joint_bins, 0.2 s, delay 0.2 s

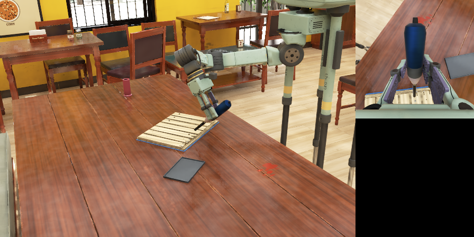R joints 30 83 -69 81 -70 95 -63, 746 203 143, -24 48 -84, 88 47 1, 37. Torso joints 608. Base. Camera 1398 1373 690, -36 -85 -39, -91 41 -5

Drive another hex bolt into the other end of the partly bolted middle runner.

116 138 108 146 105 128 147 42 128 128 128 128
